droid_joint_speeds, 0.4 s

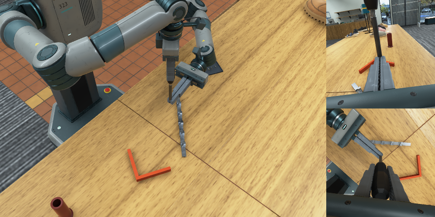R joints 104 15 -80 82 -78 104 32, 624 -16 305, 0 3 -100, 62 -78 -2, 29. L joints 53 40 -62 98 -46 37 -72, 624 -2 151, 9 -99 -12, -100 -9 1, 2. Torso joints 613. Base. Camera 1058 -569 1020, -39 47 -79, 76 65 0

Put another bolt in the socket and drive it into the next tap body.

[0.02, 0.00, -0.05, -0.01, 0.03, -0.04, -0.01, 0.85, -0.01, -0.03, 0.00, 0.00, -0.01, -0.02, -0.01, 1.00, 0.000, 0.000, 0.000, 0.000]
